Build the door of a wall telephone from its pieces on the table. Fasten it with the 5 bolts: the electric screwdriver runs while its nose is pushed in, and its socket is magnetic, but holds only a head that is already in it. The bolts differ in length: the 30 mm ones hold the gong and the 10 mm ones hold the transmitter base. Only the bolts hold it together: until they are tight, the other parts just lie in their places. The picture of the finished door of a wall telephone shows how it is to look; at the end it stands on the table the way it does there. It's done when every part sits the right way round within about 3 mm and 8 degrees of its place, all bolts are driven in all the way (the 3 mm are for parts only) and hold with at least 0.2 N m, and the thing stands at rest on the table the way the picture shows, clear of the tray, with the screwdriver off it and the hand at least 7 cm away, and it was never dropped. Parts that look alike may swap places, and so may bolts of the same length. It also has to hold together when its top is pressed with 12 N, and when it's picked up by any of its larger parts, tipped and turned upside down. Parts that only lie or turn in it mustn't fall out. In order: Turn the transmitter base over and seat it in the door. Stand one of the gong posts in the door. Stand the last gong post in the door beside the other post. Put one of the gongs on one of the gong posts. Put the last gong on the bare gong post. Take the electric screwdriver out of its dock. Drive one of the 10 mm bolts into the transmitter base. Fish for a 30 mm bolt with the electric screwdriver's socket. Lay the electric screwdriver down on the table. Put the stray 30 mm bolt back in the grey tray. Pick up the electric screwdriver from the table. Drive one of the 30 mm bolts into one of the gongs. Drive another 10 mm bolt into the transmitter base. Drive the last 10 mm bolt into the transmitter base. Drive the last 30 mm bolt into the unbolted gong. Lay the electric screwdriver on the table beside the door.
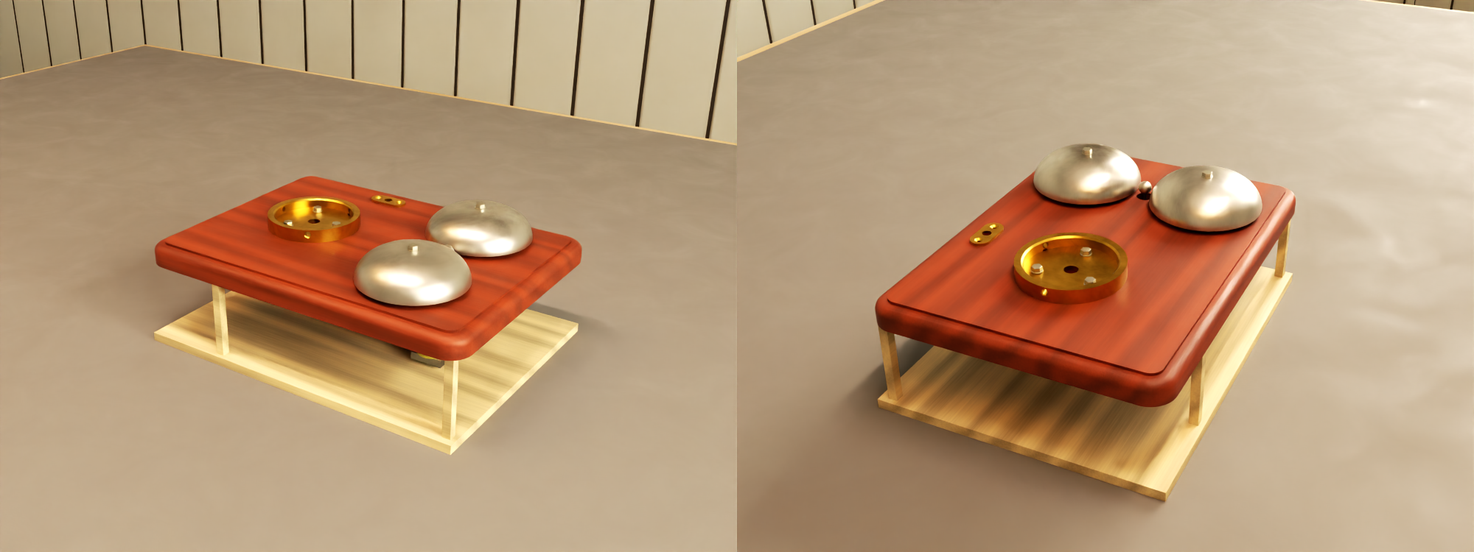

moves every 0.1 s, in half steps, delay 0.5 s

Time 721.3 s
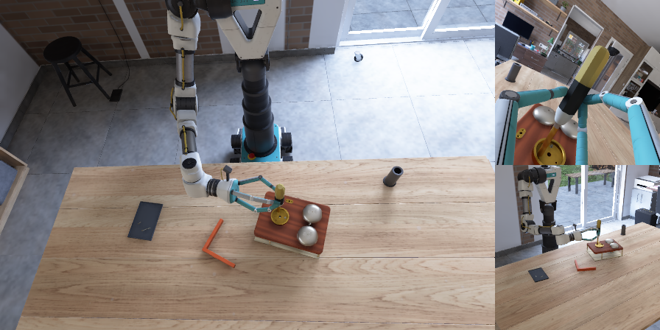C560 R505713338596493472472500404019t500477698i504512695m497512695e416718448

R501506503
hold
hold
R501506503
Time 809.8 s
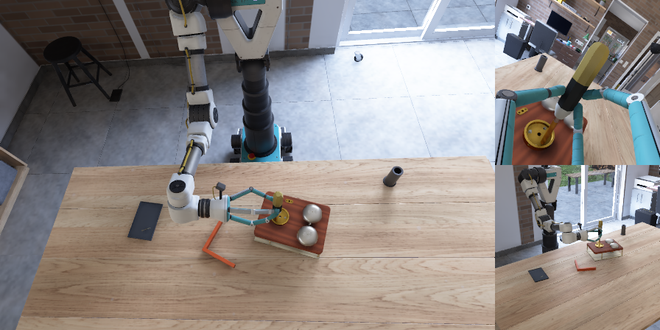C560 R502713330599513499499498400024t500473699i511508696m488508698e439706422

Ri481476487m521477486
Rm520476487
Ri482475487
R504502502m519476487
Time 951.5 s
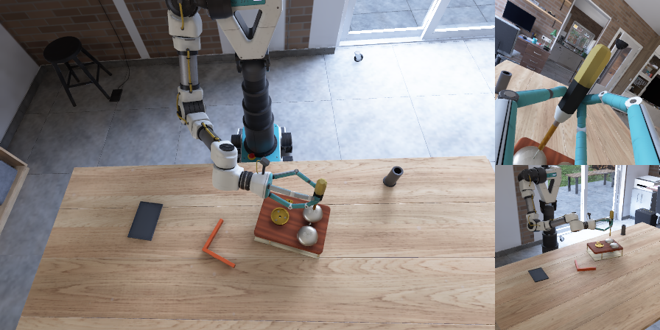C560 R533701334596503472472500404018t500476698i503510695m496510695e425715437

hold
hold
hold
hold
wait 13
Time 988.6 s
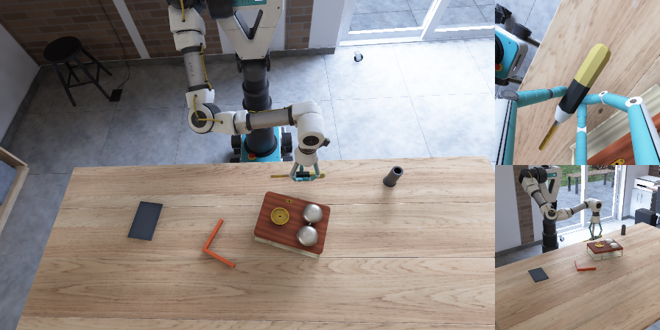C560 R528750376496600499500499400019t500476698i504511695m496511695e445692408

hold
R501496503
hold
hold
R501498503
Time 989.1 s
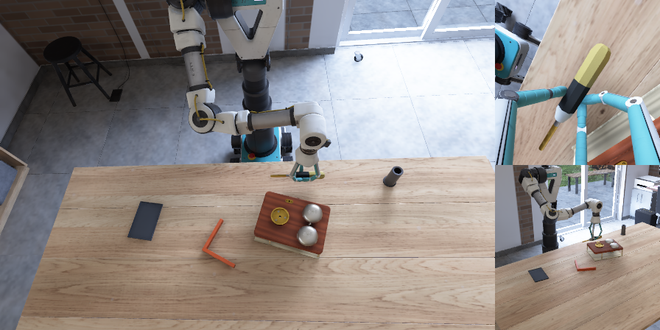C560 R528750376495600499499499400019t500476698i504511695m496511695e446691407

R501502503
R501506503501500498500
R501510503
R501512503499500497500
R502512501499502497500
R502512501500502496500
R502512501
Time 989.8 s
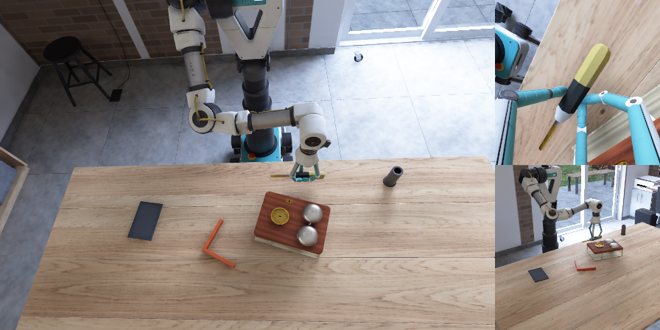C560 R528751376495600499499499400019t500476698i504511695m496511695e446691407

R501512503
R501512503499500497500
R503510503
R501508503
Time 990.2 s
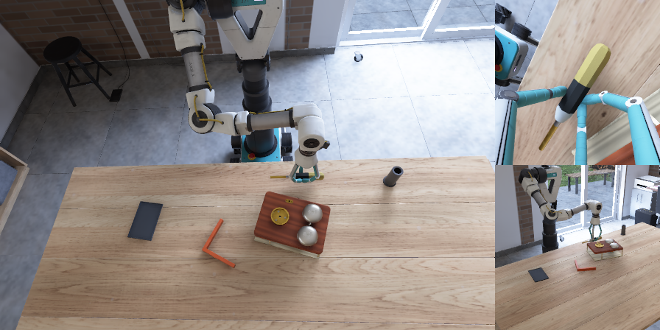C560 R528753377496600499499499400019t500476698i504511695m496511695e445692408

R501506503
R501504503
R502502501
hold
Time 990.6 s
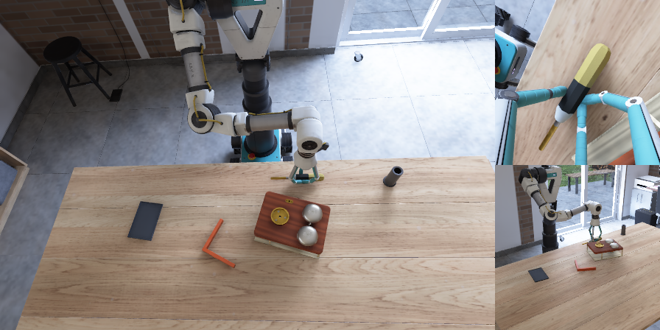C560 R528756377498600499498499400019t500476698i504511695m496511695e445693409

hold
hold
hold
hold
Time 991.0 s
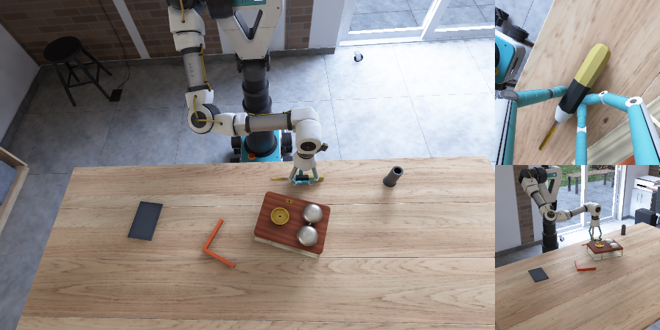C560 R528757377499600499498499400019t500476698i504511695m496511695e444694410

R501500503t500525492i483484491m517484491
Rt500510498i494494497m507494497
Rt500499500i501500500m499500500
Rt500499500i501500500m499500500
Rt500498500i501500500m498500500
Rt500498500i502500500m498500500
Rt500495500i506502501m493502501
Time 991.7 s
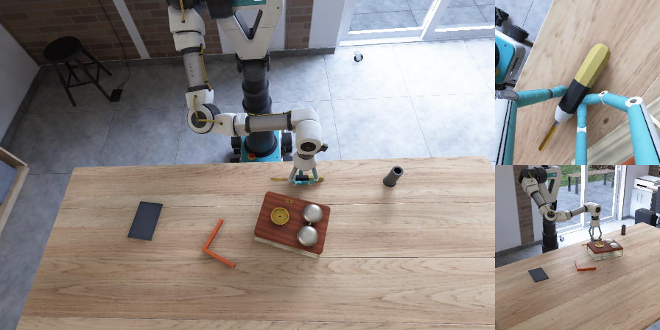C560 R528758377499600499498499400019t500476698i504511695m496511695e444694410

Rt500493501i518504503m482504503
Rt500495501i523505504m477505504
Rt500499501i520503503m482503503
Rt500502500i506500501m494500501
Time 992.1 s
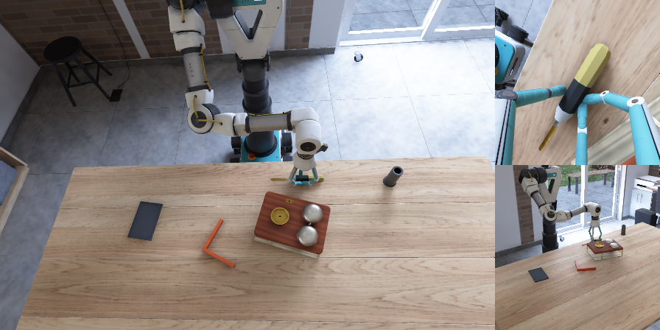C560 R528758377499600499498499400023t500473699i505513695m495513695e444694410

Rm501498500
Ri497498500
hold
hold
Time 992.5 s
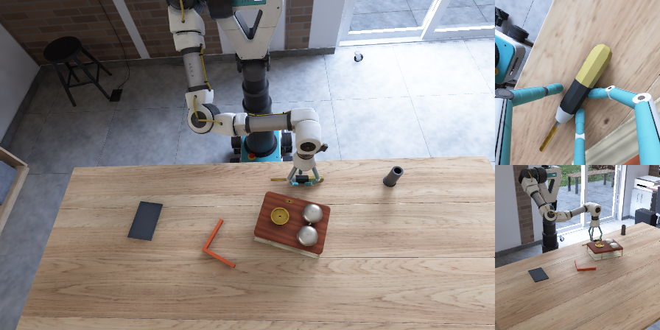C560 R528758377499600499498499400046t500467699i522516698m478516698e444694410

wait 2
R502496501t500495500i504503500m496502500
R502492501t500494500i505503500m495503500
R502486501
R501478503
R501468503e499486488
R501456503
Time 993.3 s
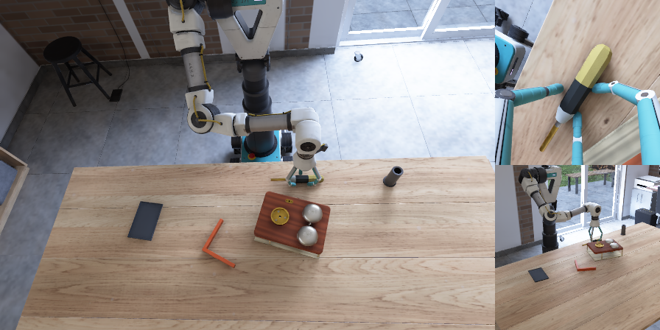C560 R528758377499600499498499400050t500468699i527516699m473516699e444694410

R504442502t500496500i504502500m496502500e497472477
R504424502e493452462
R502410501e487428446
R502398501e483408435
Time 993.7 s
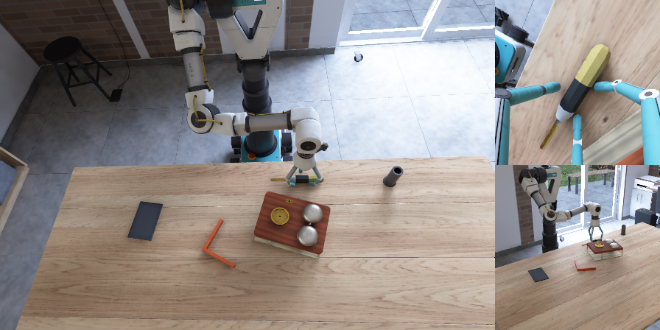C560 R528756377499600499498499400061t500463699i532518699m468518699e444694409

R500396500e482396434
R502398501e484388438
R502408501e487392448
R501426503e491412461
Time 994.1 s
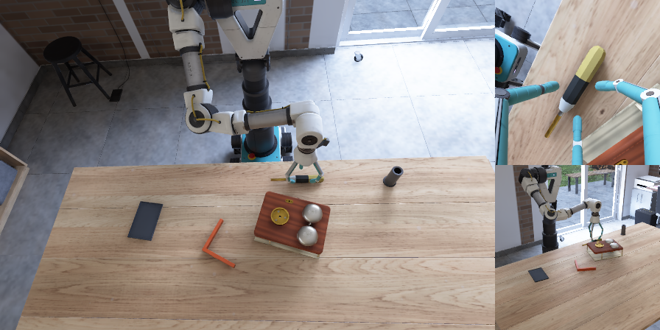C560 R528748377499600499498499400068t500459699i535520699m465520699e443690406

R501450503
R501472503
hold
hold
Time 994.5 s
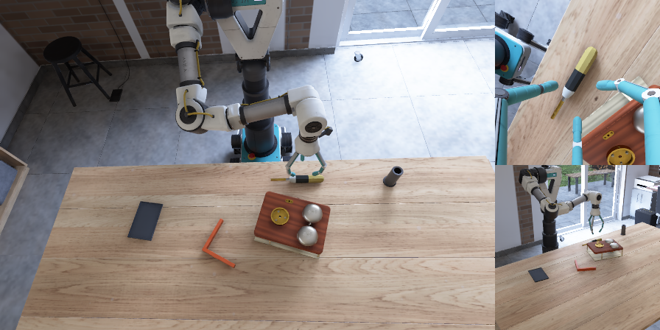C560 R528732376499600498498498400069t500459699i535520699m464520699e440674396

hold
hold
hold
hold
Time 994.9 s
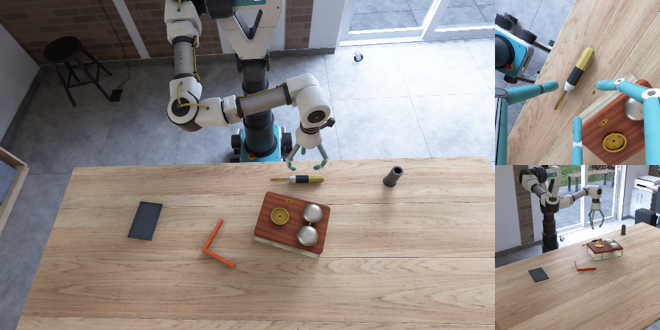C560 R528722376499600499498499400069t500459699i535520699m464520699e439663391

hold
hold
hold
hold
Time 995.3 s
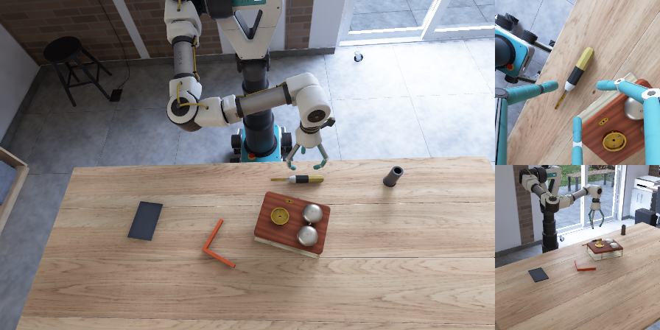C560 R528722376499600499498499400069t500459699i535520699m464520699e439663391

hold
hold
hold
hold
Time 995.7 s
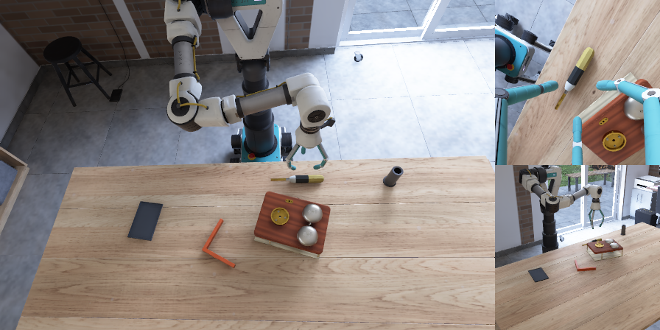C560 R528722376499600499498499400069t500459699i535520699m464520699e439663391

done
